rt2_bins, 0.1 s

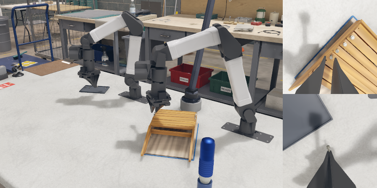R 174 -479 60, 12 7 -99, -14 99 5, 1. L 275 -13 92, 3 -3 -100, -82 57 -4, 16. Camera 1151 657 618, -71 -59 -38, -64 77 -2

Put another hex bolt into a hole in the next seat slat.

0 140 141 131 136 127 115 255 129 123 133 123 120 122 200
